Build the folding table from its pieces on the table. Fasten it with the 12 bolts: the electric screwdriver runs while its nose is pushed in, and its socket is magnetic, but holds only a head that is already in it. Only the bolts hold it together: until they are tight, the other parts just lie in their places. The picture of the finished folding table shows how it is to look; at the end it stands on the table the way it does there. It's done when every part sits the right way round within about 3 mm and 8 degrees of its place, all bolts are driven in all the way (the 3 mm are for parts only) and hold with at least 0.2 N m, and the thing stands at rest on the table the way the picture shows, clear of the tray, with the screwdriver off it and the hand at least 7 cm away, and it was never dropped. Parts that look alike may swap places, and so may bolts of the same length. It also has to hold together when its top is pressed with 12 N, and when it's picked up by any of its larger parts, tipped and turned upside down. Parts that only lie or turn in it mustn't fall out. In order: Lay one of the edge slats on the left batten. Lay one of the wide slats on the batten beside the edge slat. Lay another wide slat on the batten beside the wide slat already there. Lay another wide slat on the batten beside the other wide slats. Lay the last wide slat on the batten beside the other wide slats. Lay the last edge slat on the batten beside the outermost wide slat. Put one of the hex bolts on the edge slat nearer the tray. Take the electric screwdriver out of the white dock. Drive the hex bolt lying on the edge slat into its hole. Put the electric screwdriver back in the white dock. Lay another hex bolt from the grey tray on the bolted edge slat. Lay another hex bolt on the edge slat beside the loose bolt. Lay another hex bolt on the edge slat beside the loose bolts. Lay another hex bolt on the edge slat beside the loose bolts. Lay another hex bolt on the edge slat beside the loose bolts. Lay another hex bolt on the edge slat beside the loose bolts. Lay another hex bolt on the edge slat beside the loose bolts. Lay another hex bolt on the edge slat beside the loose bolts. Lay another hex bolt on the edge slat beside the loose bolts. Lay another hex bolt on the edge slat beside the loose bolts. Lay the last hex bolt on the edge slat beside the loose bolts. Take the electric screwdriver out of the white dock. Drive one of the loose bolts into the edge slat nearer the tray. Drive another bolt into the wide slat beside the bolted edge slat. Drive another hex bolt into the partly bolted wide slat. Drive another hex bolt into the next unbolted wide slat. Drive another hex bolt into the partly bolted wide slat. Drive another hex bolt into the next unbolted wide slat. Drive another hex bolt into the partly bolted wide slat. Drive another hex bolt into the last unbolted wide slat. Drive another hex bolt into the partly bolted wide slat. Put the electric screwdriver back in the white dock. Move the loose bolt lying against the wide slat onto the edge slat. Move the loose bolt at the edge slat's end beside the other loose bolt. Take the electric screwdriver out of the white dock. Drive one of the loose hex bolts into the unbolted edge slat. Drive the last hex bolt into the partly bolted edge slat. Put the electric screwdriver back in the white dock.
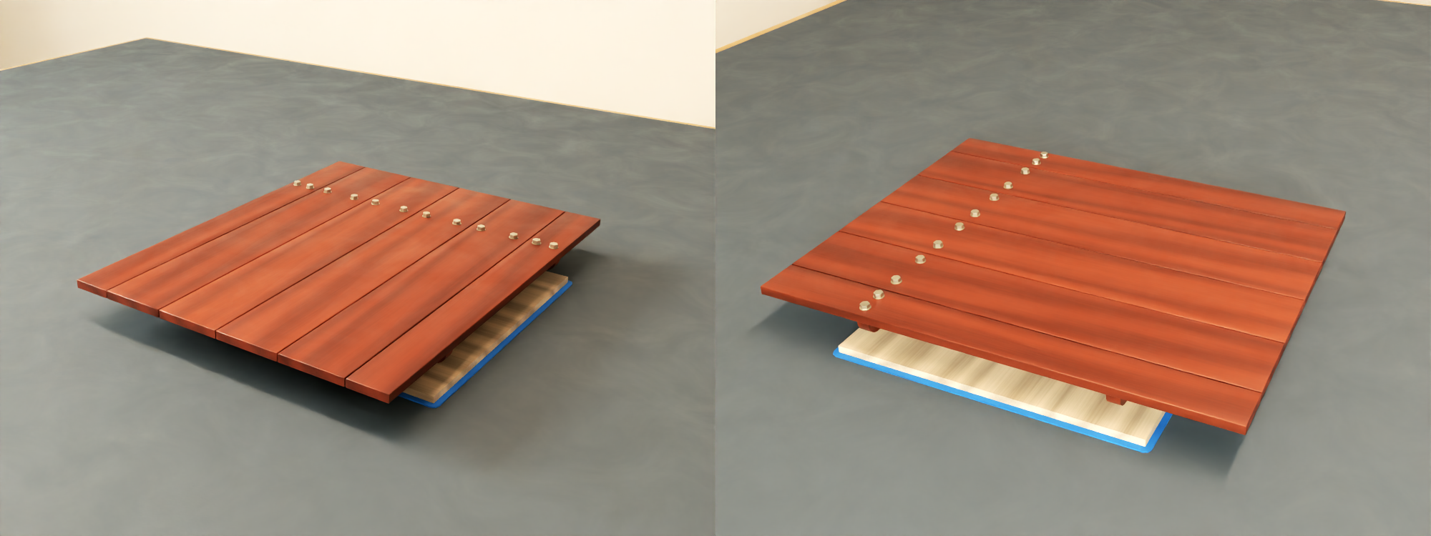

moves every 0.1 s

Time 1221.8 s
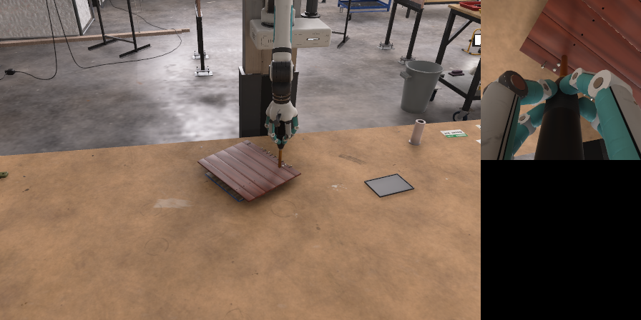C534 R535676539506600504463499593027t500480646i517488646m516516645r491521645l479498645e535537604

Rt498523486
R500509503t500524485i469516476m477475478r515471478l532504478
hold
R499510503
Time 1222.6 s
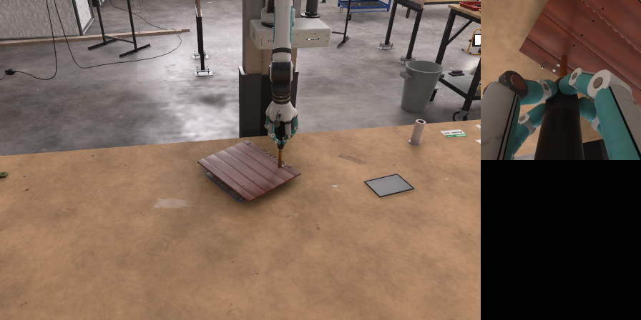C534 R535676539506600504463499593027t500480646i517488646m516516645r491521645l479499645e535537604

hold
R500513504
hold
R500513504
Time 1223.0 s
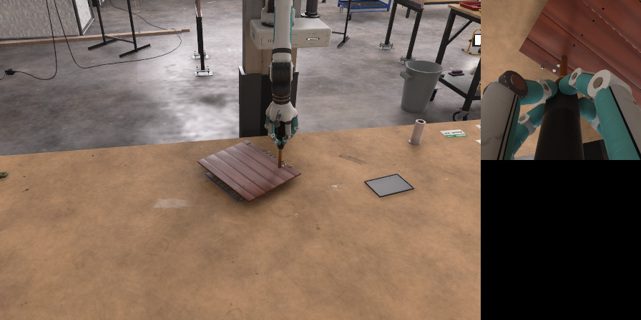C534 R535677540506600504463499593027t500480646i517488646m516516645r491521645l479499645e535537604

R500514504
R500515504
hold
Ri470516477
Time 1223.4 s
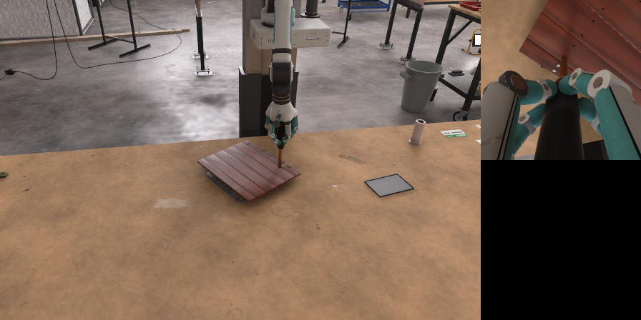C534 R535677540506600503463499593027t500480646i517488646m516516645r491521645l479499645e535537603

hold
hold
hold
hold
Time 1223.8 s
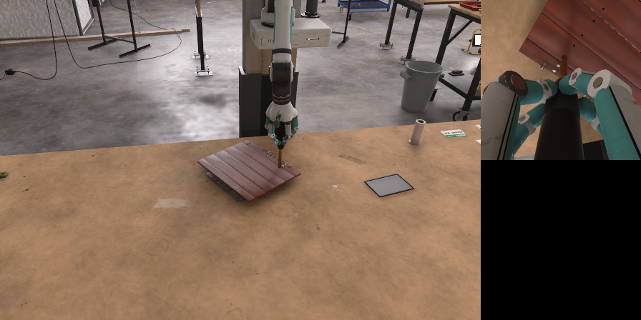C534 R535677539506600504463499593027t500480646i517488646m516516645r491521645l479499645e535538603

hold
hold
hold
hold
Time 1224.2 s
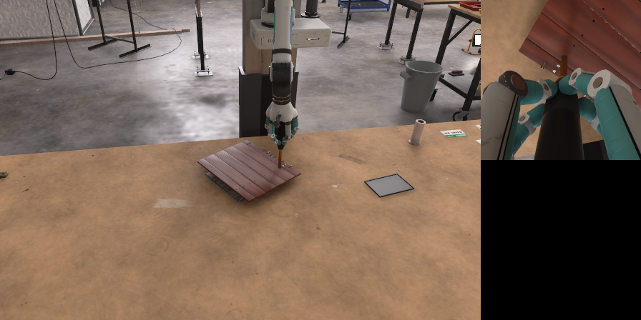C534 R535677539506600504463499593027t500480646i517488646m516516645r491521645l479499645e535538603

hold
hold
hold
hold
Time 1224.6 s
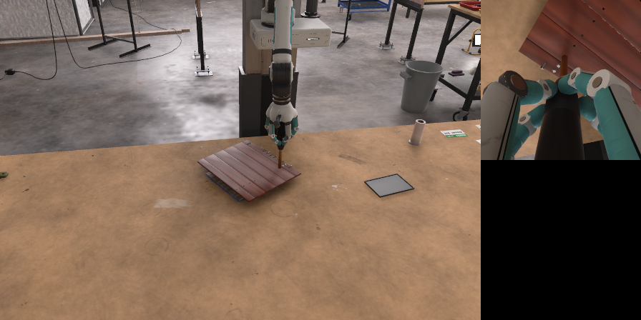C534 R535677540506600504463499593028t500480646i516485645m519514645r495522645l480501645e535538603

hold
Rl531499479
R499512504500502500500l531495480
Rr507468480
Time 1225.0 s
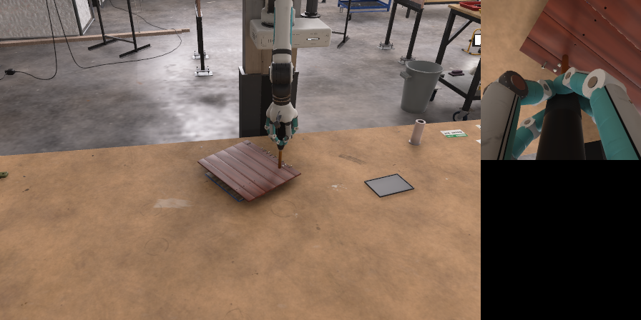C534 R535677540507600504463499593028t500481646i513483644m522509644r499523644l480506644e535538603

hold
R499512503
hold
hold
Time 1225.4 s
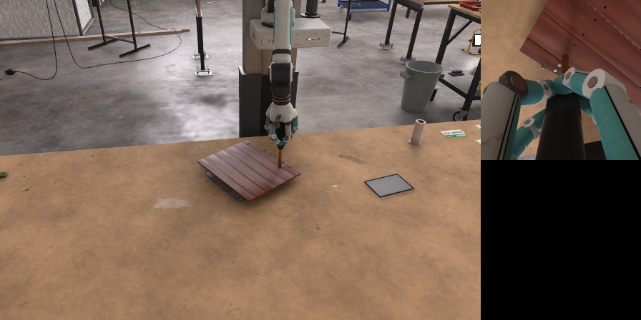C534 R535677540507600504464499593028t500481646i513483644m522509644r499523644l480505644e535538603

hold
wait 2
R499513503t500515492i483513488m482488489r508482489l520498489
Rt500503499i497502499m497498499r501496499l504500499
Rt500499500i501500500m500501500r499500500l500499500
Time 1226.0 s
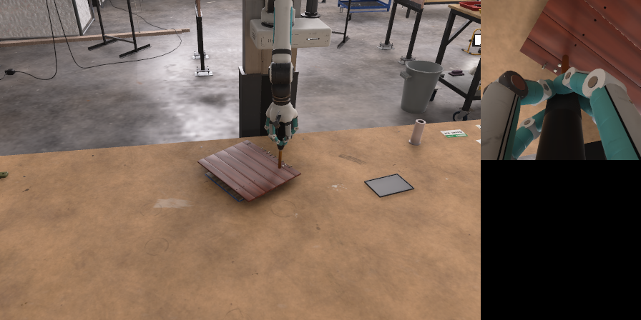C534 R535677540507600504464499593030t500480646i513483645m522510644r499524644l480506644e535538603

Rl500499500
Rt500499500i501500500m500501500r499499500l500499500
Rr499500500
Rt500496500i504499500m502503500r498502500l498498500
Rt500491500i511500501m502509501r492505501l493491501
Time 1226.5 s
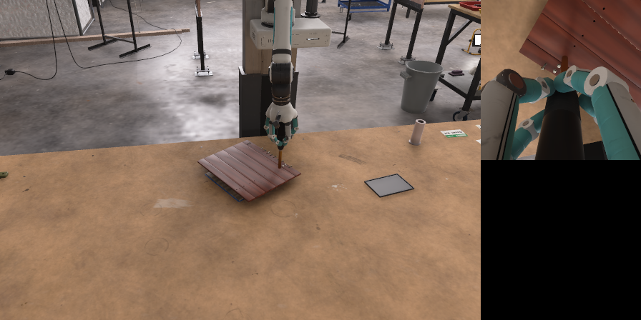C534 R535677539506600503464499593034t500477646i515482645m523512644r497526644l477506644e535538603

Ri512505501m498512502r486502502l491489501
R500513505i510507502m495510502r488499502l494487502
Rt500499500i505506501m495505501r493497501l498492501
Rm497502500r497497500l501496501
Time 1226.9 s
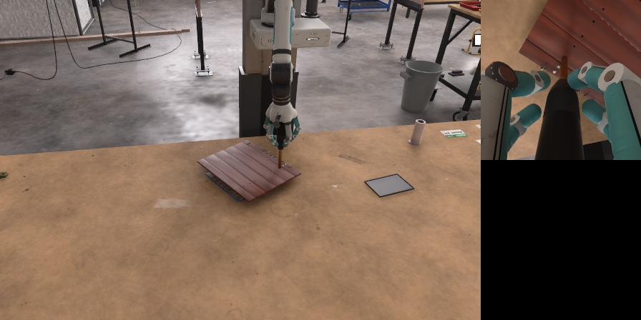C534 R535677539506600503464499593045t500470646i527489646m520523646r484527646l470492646e535538603

R500511504i501502500r499498500
R500507504i501501500m499501500
R500502504
R499496503
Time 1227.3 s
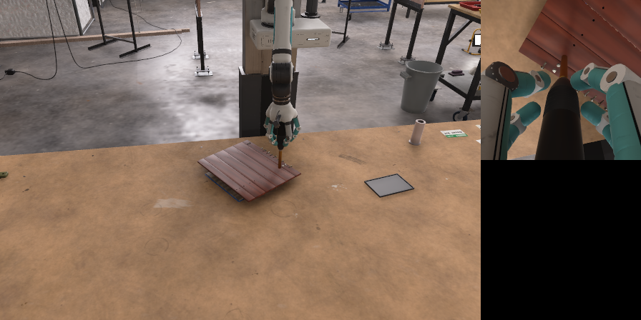C534 R535677540506600504464499593045t500470646i528490646m518524646r483525646l471491646e535537604

R499492502t500502500i498501500m499498500r501498500l502500500
R499494500500500501500t500504500i496502500m497497500r502496500l505501500
R499498499t500504500i496502500m497496500
R499501499t500501499i498501499m499498499r501498499l502501499
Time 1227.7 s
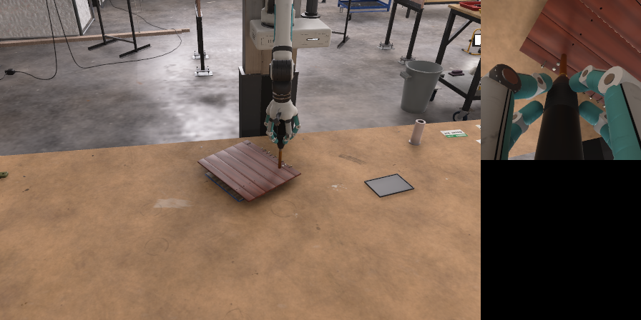C534 R535675539505600504464498593038t500473646i526492647m516522646r484522646l474492647e535536605

R499503501t500508497i488504495m493490495r507490495l512504495
R499504501t500515493i479507489m487482489r513482489l521507489
R499504501t500520489i473508483m483477483r517477483l527509483
R500503501t500512493i480506488m487483488r513483488l521507488
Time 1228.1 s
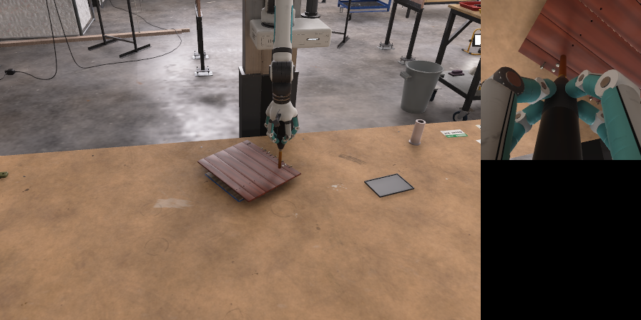C534 R535676539505600504464498593028t500479644i520493644m513518644r486518645l479493645e535537604

Rt500510495i484505491m489486491r511486491l517506490
Ri483506490m488485490r512484490l519506489
R499502501t500517490i475513482m479480482r513474482l529504481
Rt500518489i477518482m475483482r509470481l532498481
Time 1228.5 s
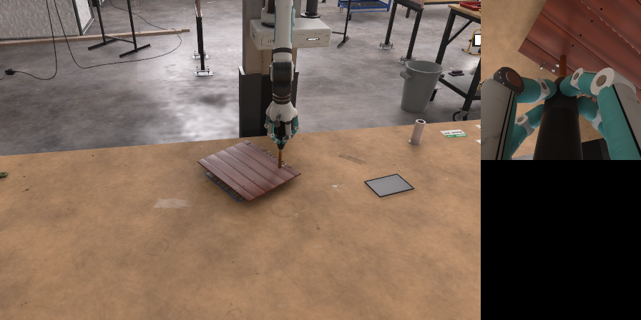C534 R535676539505600504464498593028t500479644i517489644m517513644r492521644l478498644e535537604

R499501501r509470481l532498480
R500500501t500518489i479521482m473486482r506468481l532494480
R500496501r507469481l533496480
R500491501m477483482r511471480l533501479
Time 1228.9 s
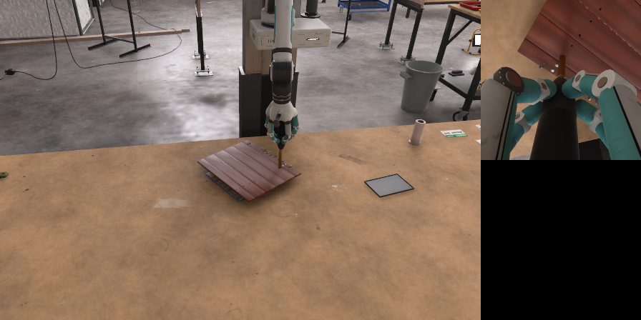C534 R535676539505600504464498593027t500479644i517493644m512516644r486518645l477492645e535537604

R500486501i478516482m481481482r515472479l533505478
R499480501499500500500i479514483m484480483r519474478l533508478
R499478502i480512485m487480484r521475479
R499479501i481511485m488479484r522476479l534510477
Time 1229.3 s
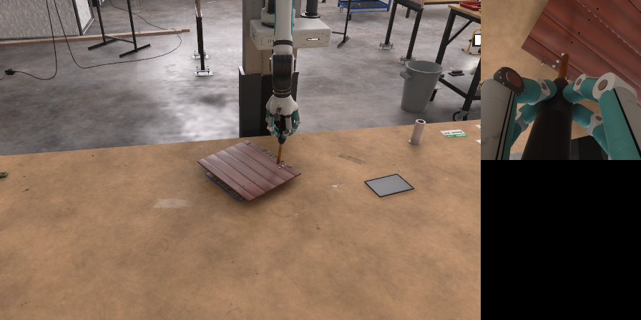C534 R535669540505600503464499593027t500479644i516495643m508517643r481517645l475490646e535532607

R500485500
Rr522475477
Ri481511485l535510476
Rt499518489l535510475
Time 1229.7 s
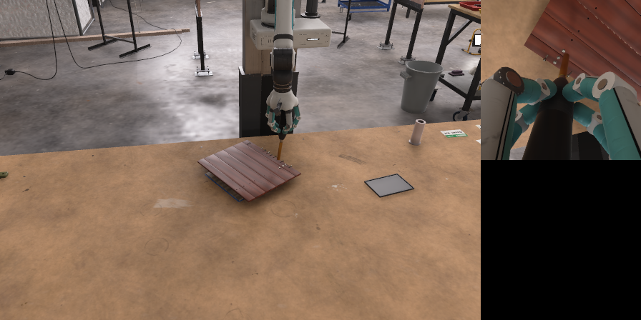C534 R535666539505600503464498593027t500479644i516494643m509517644r483517645l475491646e535530609

R499498501t499518490i481511486l536510475
Rt499518490
Rt499518489
Rt499518489m485481484l535510475
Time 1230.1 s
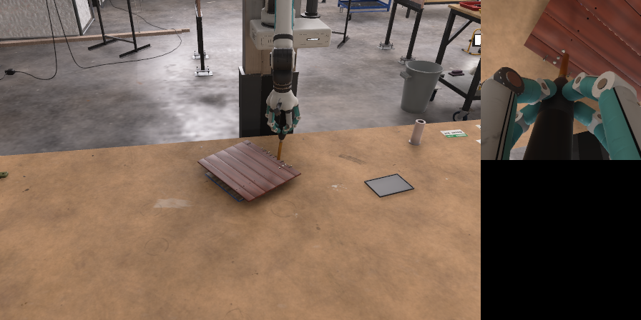C534 R535666539505600504464498593027t500479644i516494643m510516644r484518645l476492646e535530609

Rt499518489
Rt499518490r519473478
Rt499518490
R500498503499496500500t498518489r520473477
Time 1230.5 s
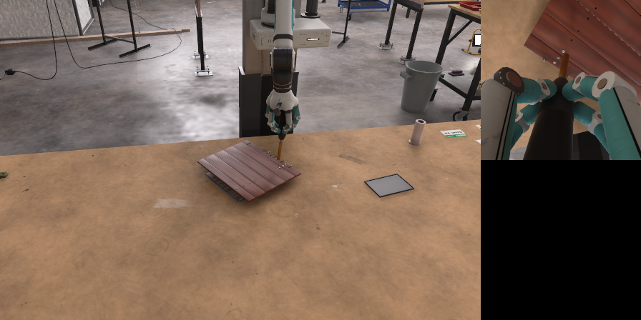C534 R535666539505600503463499593027t500479644i516494643m510516644r484518645l476492646e535530609

R501498505498490501500t498518489
R502498508497480503500t498518489i481512486
R503499512496471505500t498518490m486481485
R504499515495464506500t498518490i481512487l536510474
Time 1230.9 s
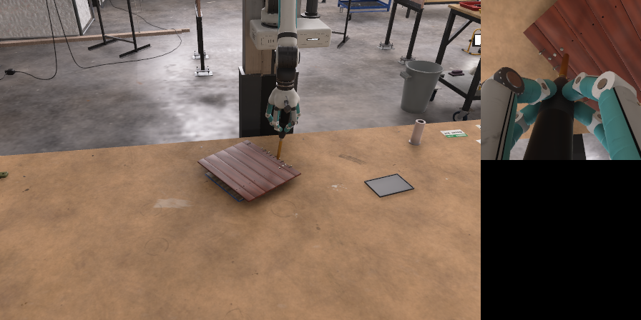C534 R536666543499600499435500576027t500479644i517494643m510516644r484518645l476492646e537528611

R504499516495461507500t498518490i482512487
R505498516496461508500t498518489r520472476l536510473
R505498516498461509500t498518489
R505498516499460510500t498518489l536510474
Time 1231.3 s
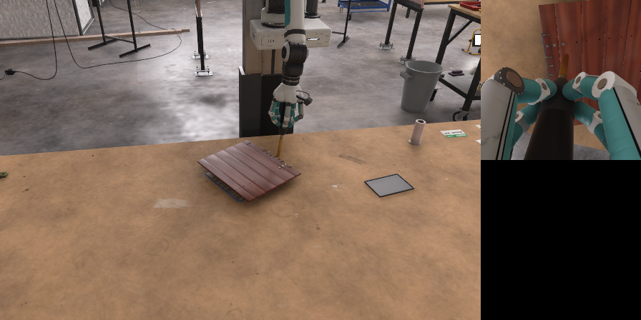C534 R538666549490599491404493527027t500479644i517494643m511516644r485518645l476492646e541523616

R504499516499461511500t498518489l535510474
R504499515500461511500t498518489i482512487
R503499515501461512500t498518489l536510473
R503499515502462513500t498518489r520472475
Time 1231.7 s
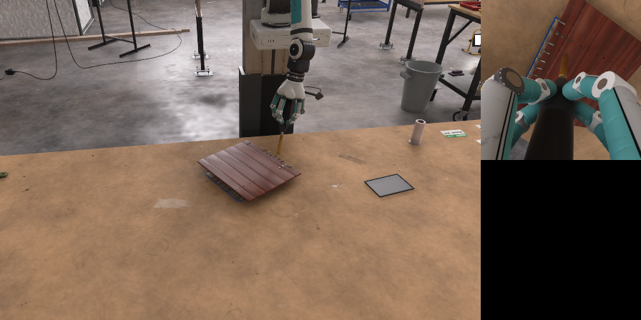C534 R539666555481596482408476470027t500479644i517494643m511516644r485518645l476492646e545519619

R504500516503463514500t498518489
R504500516504463515500t498518490i483512488m486482486r520472476
R504499516505463516500t498518490r519472476
R503500515506463516500t497518490l536511472
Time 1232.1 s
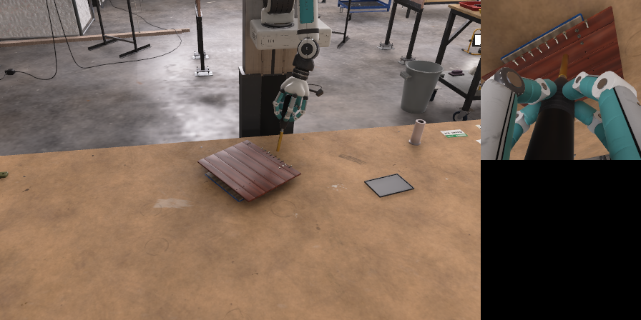C534 R541667562471592474444462426027t500479644i517493644m511516644r485518645l476492645e549518622

R503501515507463517500t497518489
R504502516507464518500t497518489r519471475
R504503515508465519500t497518489i484512488l536511473
R504504515509466519500t497518490i484512489
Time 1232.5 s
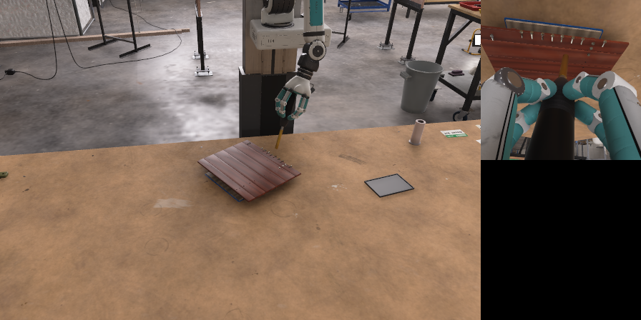C534 R542668568463587467501465406027t500479644i517493644m511516644r485518645l477492645e555518623

R504505515510466520500t497518490r519472476
R505505515511467521500t497518490
R505506516511468522500t497518489r519471475
R505506516512469522500t497517489
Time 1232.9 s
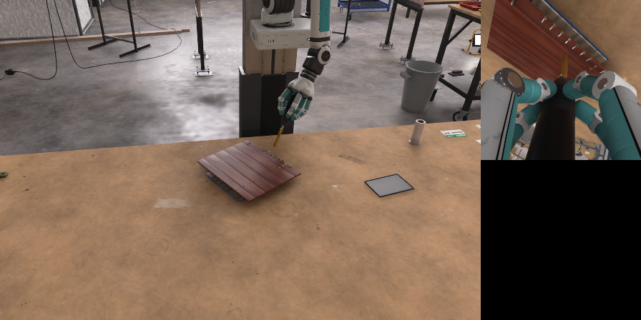C534 R544671574454580460553488416027t500479644i517493644m512516644r486519645l477492645e562522621

R504507516513469523500t497517489m485483486
R504507515514470523500t497517489i484512489
R504508516515471524500t497517489
R505508516515472525500t497517490r518471475l536510472
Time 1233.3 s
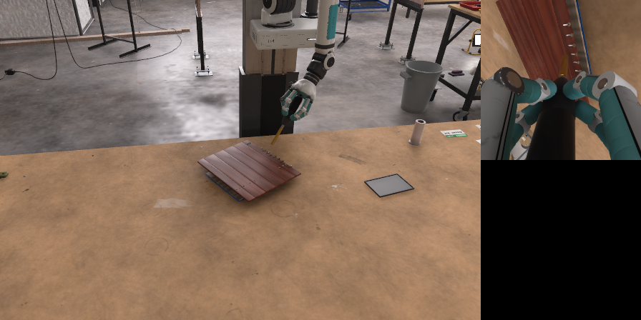C534 R546674580447571454581528449027t500479644i518493644m512516644r486519645l477493645e572528619

R506509516515472525500t497517490i485513489
R506510516516473525500t497517490
R506511516517475526500t497517490r517471476
R506512515518476527500t497517490
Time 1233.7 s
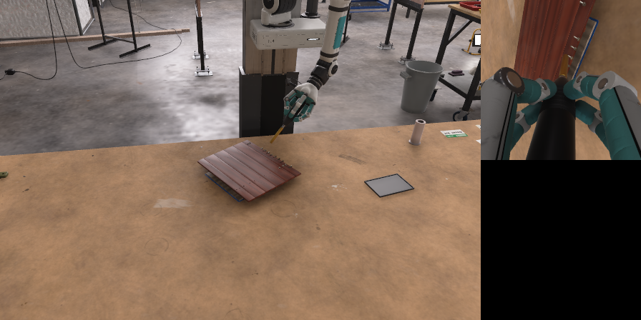C534 R549679586441562448575566493027t500479644i518494644m512516644r486519645l477492645e584537619

R506512515518476528500t497517490m484483487
R505512516519477528500t497517490i485512490
R505512516519479528500t497517490
R505512515520480529500t497517490
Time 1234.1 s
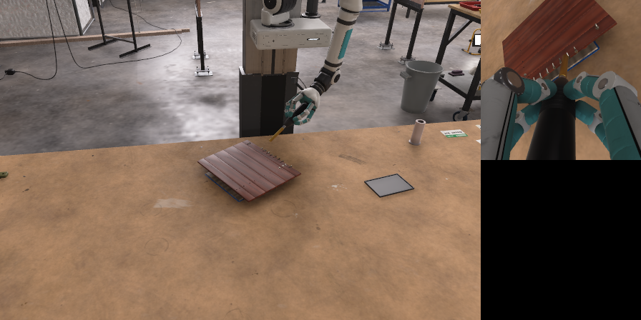C534 R551684592435551443537586534027t500479644i518494644m512516644r486519645l477492645e597550621

R506512515520481529500t497517490
R506512515521482529500t497517490
R506513515522483530500t497517490r517471476l535511472
R506513514522484531500t497517490
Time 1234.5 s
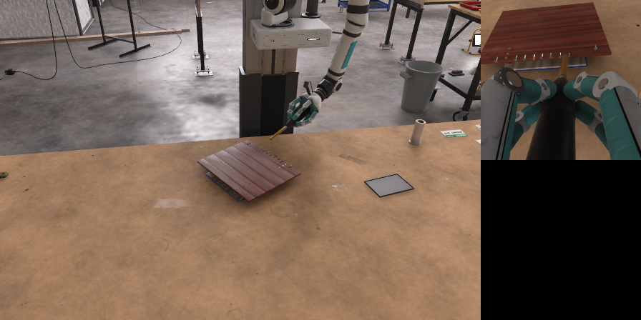C534 R554690598430539440487576564027t500479644i518494644m512517644r486518645l477492645e608563627

R506512515522485531500t497517490i486512490r516471477l535511473
R505513514522486530500t497517490m485483487
R503515513522488530500t497517491
R499519507517491523500t497517491l534511474
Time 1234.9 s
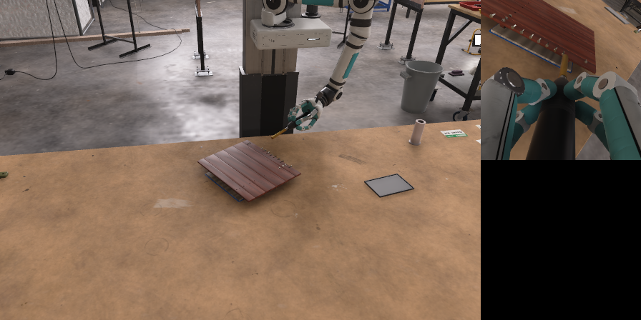C534 R556696603428527437447538576027t500479644i518494644m511517644r485518645l477492645e616577634

R493522499509496511500t497517491
R489518494503499503500t497517490
R489509492t497517490i486511491l534512473
R492502495t497517490
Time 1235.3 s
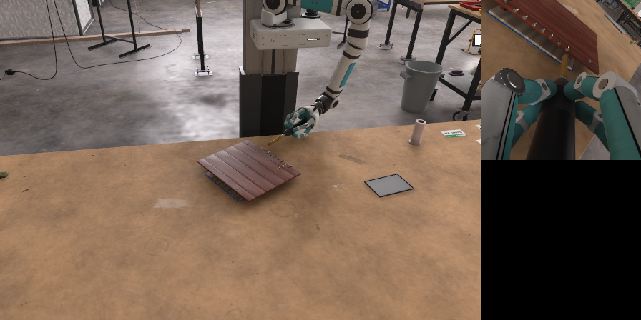C534 R552702600427526436444530577027t500479644i518494644m511517644r485518645l477492645e614586631

Rt497517490
Rt497517490
Rt497517490
Rt497517490m485483487l534513473
Rt497517490
Rt497517490i486510491
Rt497517490
Rt497517490
Rt497517490
Rt497517490
Rt497517490
Rt497517490
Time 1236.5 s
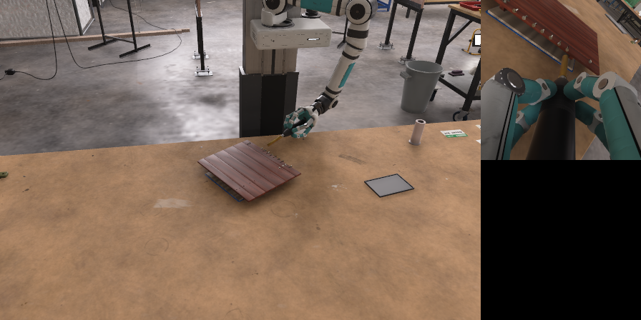C534 R552702600427526436444531577027t500479644i518494644m511517644r485518645l477492645e614586630

Rt497517490
Rt497517490l534513473
Rt497517490i487510492
Rt497517490
Rt497517490
Rt497517490
Rt497517490m485484488
Rt497517490
Rt497517490
Rt497517490
Rt497517490r517471476l534514472
Rt497517490i487509492
Rt497517490
Rt497517490
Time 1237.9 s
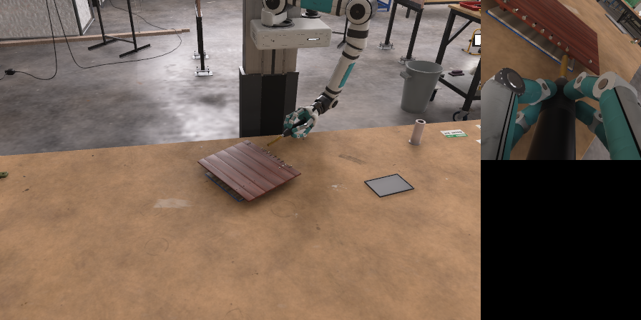C534 R552702600427526436444531577027t500479644i518494644m511517644r485518645l477493645e614586630

Rt497517490
R498499500t497517490
R496500499499500501500t497517490
R494500497498499502500t497517490r516470476
R493500495t497517490
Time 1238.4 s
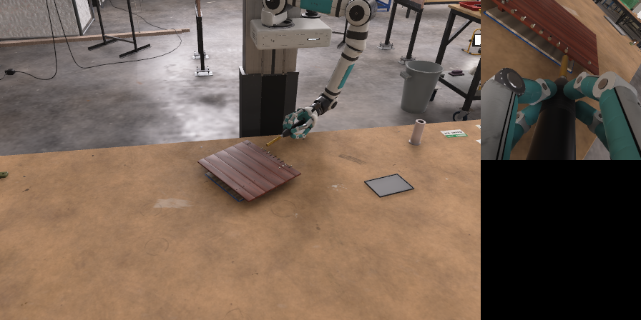C534 R550702599427524436443531576027t500479644i518494644m511517644r485518645l477493645e613588629

R492500494t497517490
R491500495t497517490
R492500495t497517490
R493499496t497517490
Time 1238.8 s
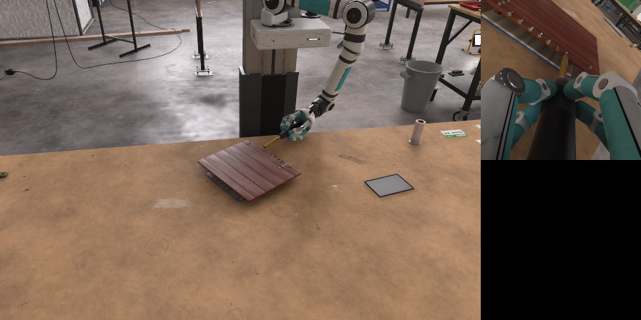C534 R547703597427524435443531576027t500479644i518494644m511517644r485518645l477493645e610589625

R495499497t497517490
R496499498t497517490
R496499498t497517490
R496500499t497517490i488509493
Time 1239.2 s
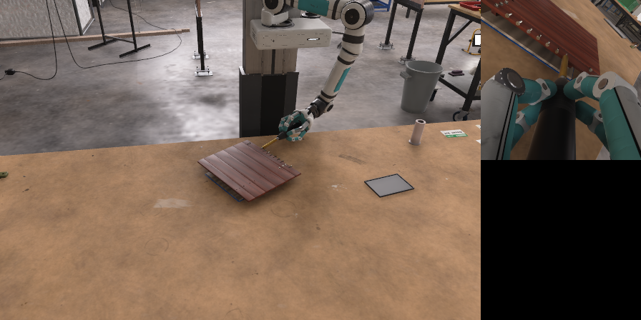C534 R546703595427524435443531576027t500479644i518494644m511517644r485518645l477493645e608589622

R497500500t497517490m485485488
R497501499t497517490
R496501499t497517490
R497501499t497516490
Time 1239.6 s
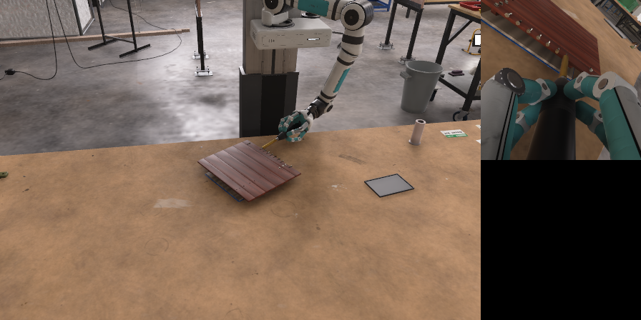C534 R546704595427523435442531576027t500479644i518494644m511517644r485518645l477493645e608590622

R497501499t497516490
R496501498t497516490
R495501498t497516490
R495501498t497516490
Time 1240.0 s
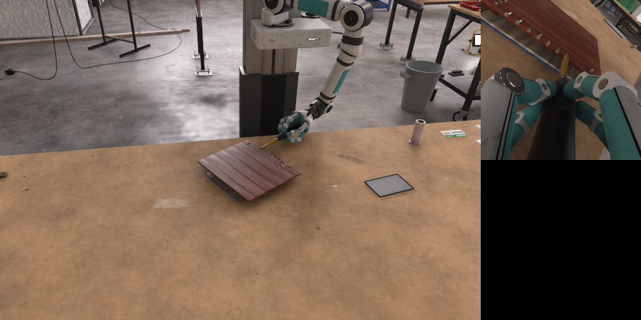C534 R545704595427523435442531576027t500479644i518494644m512517644r486518645l477493645e608591621

R495501497t497516490
R495500497t497516491
R495500497t497516491
Rt497516491l534514472
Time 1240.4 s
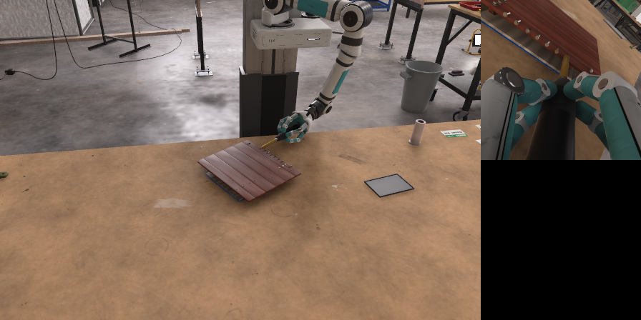C534 R544704594427523435442531576027t500479644i518494644m512517644r486519645l477493645e607591621

Rt497516491
R498499499t497516491l534514471
R500498500t497516491m484486489
R501497502t497516491i489510493
